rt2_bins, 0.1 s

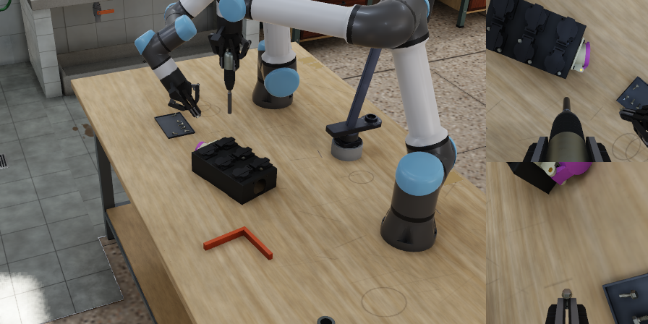R 402 -321 838, -43 43 -79, 78 -27 -57, 3. L 345 -165 1074, 0 2 -100, 64 -77 -1, 34. Camera 1084 1538 1946, -35 -76 -55, -91 41 2

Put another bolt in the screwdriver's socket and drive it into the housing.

0 127 132 129 140 127 138 255 128 128 128 128 128 128 183
